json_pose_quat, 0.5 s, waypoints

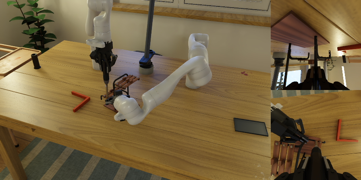R 446 -62 250, 0 -1 -100, -10 -100 1, 30. L 472 -6 96, -69 -59 -42, 64 -76 0, 6. Camera 1344 449 814, -77 -30 -57, -36 93 -1
{"right": {"position": [0.446, -0.062, 0.250], "rotation": [0.005, 0.999, -0.048, 0.002], "gripper": 0.030}, "left": {"position": [0.472, -0.006, 0.096], "rotation": [0.187, 0.791, 0.288, -0.507], "gripper": 0.006}}

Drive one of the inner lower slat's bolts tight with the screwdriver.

{"right": {"position": [0.446, -0.062, 0.243], "rotation": [0.004, 0.999, -0.048, 0.004], "gripper": 0.020}, "left": {"position": [0.471, -0.005, 0.088], "rotation": [0.186, 0.793, 0.289, -0.502], "gripper": 0.000}}
